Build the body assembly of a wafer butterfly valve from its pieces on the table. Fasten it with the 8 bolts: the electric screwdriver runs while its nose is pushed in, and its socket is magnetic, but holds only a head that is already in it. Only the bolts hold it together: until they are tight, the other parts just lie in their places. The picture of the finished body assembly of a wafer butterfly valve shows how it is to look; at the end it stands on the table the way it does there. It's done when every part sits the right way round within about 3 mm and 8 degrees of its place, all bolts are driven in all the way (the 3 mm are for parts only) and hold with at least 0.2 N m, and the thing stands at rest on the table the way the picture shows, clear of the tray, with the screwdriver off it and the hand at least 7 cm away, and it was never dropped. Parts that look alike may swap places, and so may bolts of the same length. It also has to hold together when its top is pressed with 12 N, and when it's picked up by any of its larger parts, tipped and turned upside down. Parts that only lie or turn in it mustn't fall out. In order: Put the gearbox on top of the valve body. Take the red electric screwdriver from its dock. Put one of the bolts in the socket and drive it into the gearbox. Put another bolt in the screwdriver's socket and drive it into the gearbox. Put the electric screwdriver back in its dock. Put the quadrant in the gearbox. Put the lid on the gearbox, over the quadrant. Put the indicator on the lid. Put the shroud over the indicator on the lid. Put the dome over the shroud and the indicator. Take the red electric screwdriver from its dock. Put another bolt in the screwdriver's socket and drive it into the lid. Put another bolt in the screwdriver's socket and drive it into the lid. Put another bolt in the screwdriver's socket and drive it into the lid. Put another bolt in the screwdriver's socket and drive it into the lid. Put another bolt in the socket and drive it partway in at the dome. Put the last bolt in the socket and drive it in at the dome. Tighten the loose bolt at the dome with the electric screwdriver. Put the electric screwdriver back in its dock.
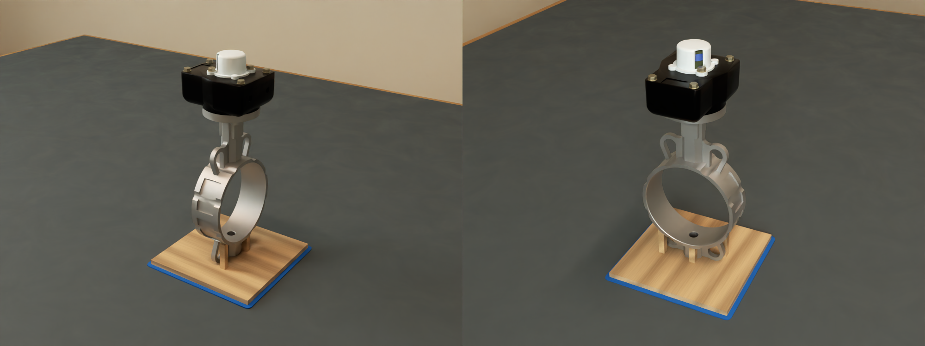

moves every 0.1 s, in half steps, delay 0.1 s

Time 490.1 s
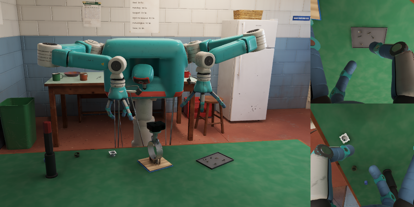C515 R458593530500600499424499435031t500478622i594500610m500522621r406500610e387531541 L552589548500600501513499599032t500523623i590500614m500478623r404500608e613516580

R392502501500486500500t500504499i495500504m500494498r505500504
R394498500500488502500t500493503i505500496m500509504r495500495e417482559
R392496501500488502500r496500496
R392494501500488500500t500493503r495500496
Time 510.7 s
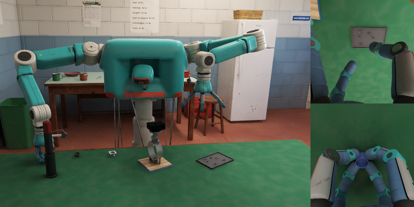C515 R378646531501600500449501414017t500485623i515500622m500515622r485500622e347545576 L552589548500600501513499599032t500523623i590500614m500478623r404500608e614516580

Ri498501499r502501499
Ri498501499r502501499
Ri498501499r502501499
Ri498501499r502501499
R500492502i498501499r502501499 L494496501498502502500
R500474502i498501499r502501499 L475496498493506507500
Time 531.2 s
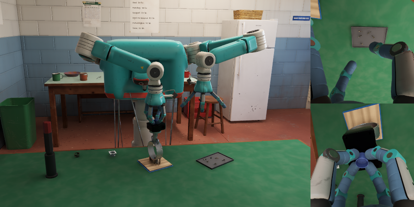C515 R499599530500600503454503411017t500485622i515500623m500515622r485500622e431522539 L552589548500600499512501599032t500523623i590500614m500478623r404500608e614517581

Ri498501499m501498499r502501499
Ri498501499m501498499r502501499
Ri498501499m501498499r502501499
Ri498501499m501498499r502501499
Ri498501499m501498499r502501499
Ri498501499m501498499r502501499
R500498502i498501499m501498499r502501499
Ri498501499m501498499r502501499
Ri498501499m501498499r502501499
Ri498501499m501498499r502501499
Ri498501499m501498499r502501499
Ri498501500m501498500
Ri498501500m501498500
Ri498501500m501498500r502501500
Ri498501499m501498499r502501499
Ri498501499m501498499r502501499
Ri498501499m501498499r502501499
Ri498501499m501498499r502501499
Ri498501499m501498499r502501499
Ri498501499m501498499r502501499
Ri498501499m501498499r502501499
Ri498501499m501498499r502501499
Ri498501499m501498499r502501499
Ri498501499m501498499r502501499
Ri498501499m501498499r502501499
Ri498501500r502501500
Ri498501500r502501500
Ri498501500r502501500
Ri498501499m501498499r502501499
Rt500501500i498501499m501498499r502501499
Ri498501499r502501499
Ri498501499r502501499
Ri498501499m501498500r502501499
Ri498501499m501498499r502501499
Ri498501499m501498499r502501499
Ri498501499m501498499r502501499
Ri498501499m501498499r502501499
Ri498501499r502501499
Ri498501499r502501499
Ri498501499r502501499
Ri498501499r502501499
Ri498501499r502501499
Ri498501499r502501499
Ri498501499r502501499
Ri498501499r502501499
Ri498501499r502501499
Ri498501500m501498500r502501500
Ri498501500m501498500r502501500
Ri498501499r502501499
Ri498501499m501498499r502501499
Ri498501499m501498499r502501499
Ri498501499m501498499r502501499
Ri498501499m501498499r502501499
Ri498501499m501498499r502501499
Ri498501499m501498499r502501499
Ri498501499m501498499r502501499
Ri498501499m501498499r502501499
Ri498501499m501498499r502501499
Ri498501499m501498499r502501499
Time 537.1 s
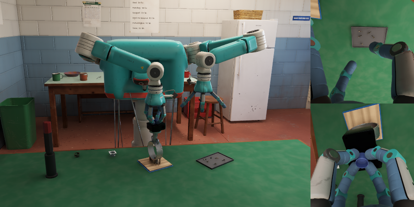C515 R499599530500600503454503411017t500485623i515500622m500514622r485500622e431522539 L552589548500600499512501599032t500523623i590500614m500478623r404500608e614517581

R502496500i498501499r502501499
Rt500502499i498501499r502501499
Ri498501499r502501499
Ri498501499r502501499
Ri498501500r502501500
Ri498501500r502501500
Ri498501499m501498499r502501499
Ri498501499m501498499r503501499
Ri498501499m501498499r502501499
Ri498501499m501498499r502501499
Ri498501499r502501499
Ri498501499r502501499
Ri498501499r502501499
Ri498501499r502501499
Ri498501499r502501499
Ri498501499r502501499
Ri498501499r502501499
Ri498501499r502501499
Ri498501499r502501499
Ri498501499r502501499
Ri498501500m501498500r502501500
Ri498501500m501498500r502501500
Ri498501499m501498499r502501499
Ri498501499m501498499r503501499
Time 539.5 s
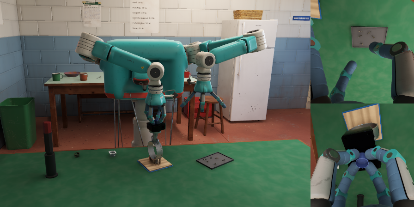C515 R500599530500600503454503411019t500484623i516500623m500516622r484500622e432522539 L552589548500600499512501599032t500523623i590500614m500478623r404500608e614517581

Ri498501499m501498499r502501499
Ri498501499m501498499r502501499
Ri498501499m501498499r502501499
Ri498501499m501498499r502501499
Ri498501499m501498499r502501499
Ri498501499m501498499r502501499
Ri498501499m501498499r502501499
Ri498501499m501498499r502501499
Ri498501499m501498499r502501499
Ri498501499m501498499r502501499
Ri498501499m501498499r502501499
Ri498501499r502501499
Ri498501499r502501499
Ri498501499r502501499
Ri498501499r502501499
Ri498501500m501498500r502501500
Ri498501500m501498500r502501500
Ri498501499m501498499r502501499
Ri497501499m501498499r502501499
Ri498501499m501498499r502501499
Ri498501499m501498499r502501499
Ri498501499m501498499r502501499
Ri498501499m501498499r502501499
Ri498501499m501498499r502501499
Ri498501499m501498499r502501499
Ri498501499m501498499r502501499
Ri498501499m501498499r502501499
Ri498501499m501498499r502501499
Ri498501499m501498499r502501499
Rt500501500i499501500m500499500r501501500
Rt500501500m500499500r501500500
Rt500499500i501500500m500501500r499500500
Rt500497500i503500500m500503500r497500500
Rt500496500i504500500m500504500r496500500
Rt500496500i504500500m500504500r496500500
Rt500497500i504500500m500504500r496500500
Rt500497500
hold
Rm500502501r499500501
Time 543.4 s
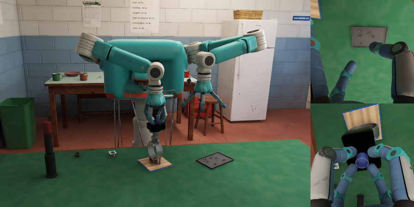C515 R500599530500600503454503411028t500479623i521500623m500520622r479500622e432522539 L552589548500600499512501599032t500523623i590500614m500478623r404500608e614517581

Ri501500501
hold
hold
hold
hold
Ri501500500
hold
hold
hold
hold
Rm500502500
hold
hold
Rm500501501
hold
hold
hold
hold
hold
hold
hold
hold
hold
hold
hold
hold
Rm500501500
Rm500500499
Rm500499500
Rm500499500
hold
hold
hold
hold
Rm500501500
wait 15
Ri500500501
hold
hold
hold
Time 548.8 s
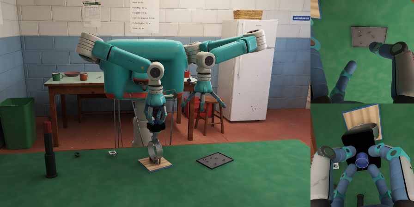C515 R500599530500600503454503411030t500478623i521500623m500522623r479500623e432522539 L552589548500600499512501599032t500523623i590500614m500478623r404500608e614517581

hold
Ri500500499
hold
hold
hold
hold
Rm500500501
hold
hold
hold
hold
Rm500499500
hold
hold
hold
hold
hold
hold
hold
Rm500500499
hold
Rm500501500
hold
hold
hold
hold
hold
hold
hold
hold
hold
Rm500501501
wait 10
Rm500502501
hold
hold
hold
hold
R498488502
R498466502
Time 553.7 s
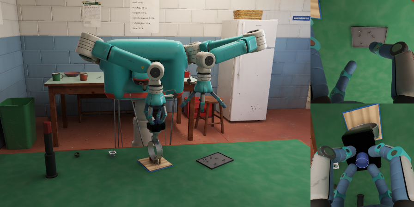C515 R500599530500600503454503411030t500478623i521500623m500521623r479500623e432522539 L552589548500600499512501599032t500523623i590500614m500478623r404500608e614517581

R489456504t500497501i503500501m500503500r497500500
R463468509t500497500m500502499
R435492511e438478495
R413518513i502500500
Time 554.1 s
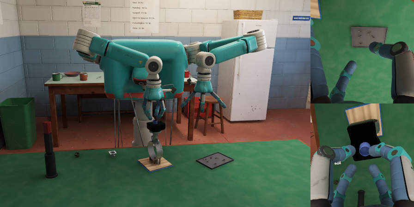C515 R496593531500600503454502411034t500476623i523500623m500524624r477500623e427518539 L552589548500600499512501599032t500523623i590500614m500478623r404500608e614517581

R405534517498498500500
R404544519
R405540517
R403538515e421506510
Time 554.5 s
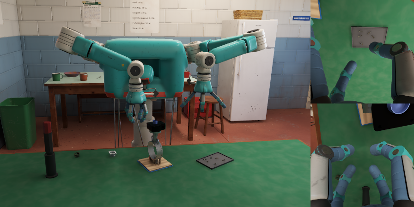C515 R474601534500600502455502411036t500475623i525500623m500524623r476500623e406518538 L552589548500600499512501599032t500523623i590500614m500478623r404500608e614516581

R403536513500498500500
R404534511
R404536511
R403538513498500500500
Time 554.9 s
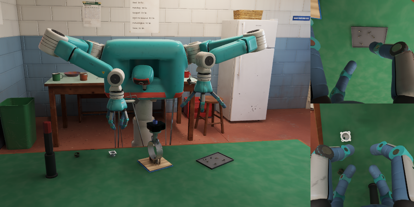C515 R456608536500600502456502410036t500475623i525500623m500525623r476500623e393520541 L552589548500600499512501599032t500523623i590500614m500478623r404500608e614517581

R403538517498498500500e424510532
R406536519
R407534516
R403536515500498500500
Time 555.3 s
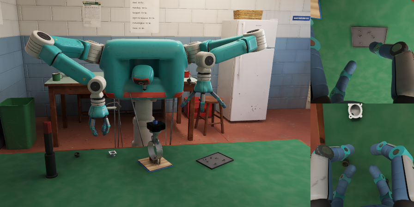C515 R433618540500600501456501410036t500475623i525500623m500525623r476500623e372523550 L552589548500600499512501599032t500523623i590500614m500478623r404500608e614516581

R403538513e435508548
R405538515
R423538512498500500500
R457540508
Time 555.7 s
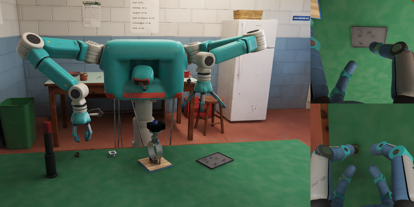C515 R415626542501600501457501410036t500475623i525500623m500525623r476500623e362525558 L552589548500600499512501599032t500523623i590500614m500478623r404500608e614517581

R482536503
R496516501
hold
R500496502
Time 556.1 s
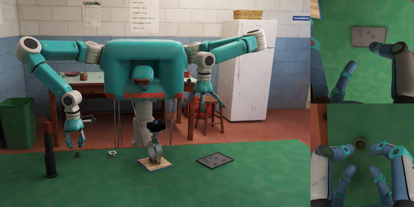C515 R409633543501600500457501410036t500475623i525500623m500525623r476500623e359529560 L552589548500600499512501599032t500523623i590500614m500478623r404500608e614517581

hold
hold
hold
hold
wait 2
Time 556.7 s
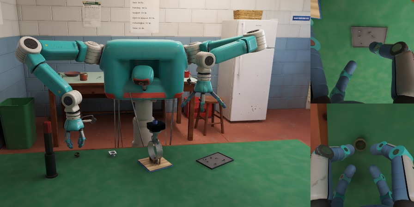C515 R409633543501600500457500410036t500475623i525500623m500525623r476500623e359529560 L552589548500600499512501599032t500523623i590500614m500478623r404500608e614517581

hold
hold
hold
hold
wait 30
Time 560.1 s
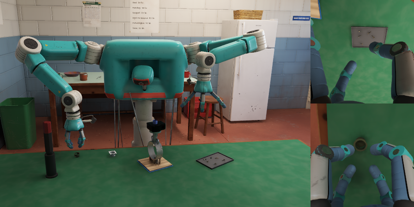C515 R409633543501600500457500410036t500475623i525500623m500525623r476500623e359529560 L552589548500600499512501599032t500523623i590500614m500478623r404500608e614517581

hold
hold
hold
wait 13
Rt500499501i502500501m500501501r498500500
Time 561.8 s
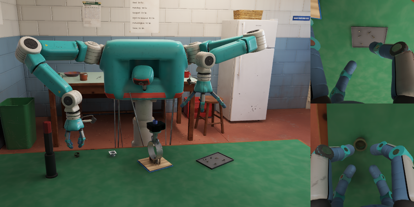C515 R409633543501600500457500410036t500475623i525500623m500525623r476500623e359529560 L552589548500600499512501599032t500523623i590500614m500478623r404500608e614517581

Rt500489503i515500504m500511503r488500503
Rt500472505i538500502m500528505r465500503
Rt500463502i558500492m500541501r444500494
Rt500465498i552500487m500539497r441500484
Rt500476495
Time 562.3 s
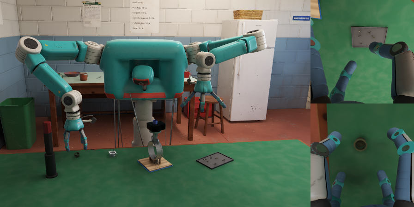C515 R409633543501600500457500410095t500446628i566500625m500554628r437500626e359529560 L552589548500600499512501599032t500523623i590500614m500478623r404500608e614517581

Rt500487496r478500487
Rt500494498i511500492r490500492
Ri509500493r495500496
hold
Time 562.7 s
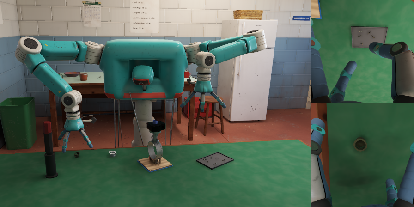C515 R409633543501600500457500410126t500428623i591500613m500572623r406500610e359529560 L552589548500600499512501599032t500523623i590500614m500478623r404500608e614517581

hold
R500494502500492500500t500510500m500492500
R503490504500480502500t500513500m500488500
R503498506500478502500
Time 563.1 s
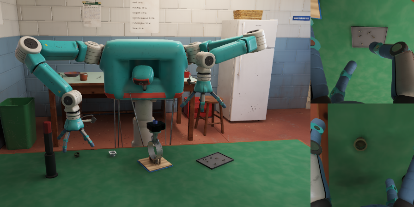C515 R409632543500600500463500407118t500435624i596500609m500566624r404500608e359528560 L552589548500600499512501599032t500523623i590500614m500478623r404500608e614517581

R501514506500484500500t500508499m500490499
R499520506500492500500t500507500m500490500
R499510504t500506500m500489500
Rt500506500m500488500
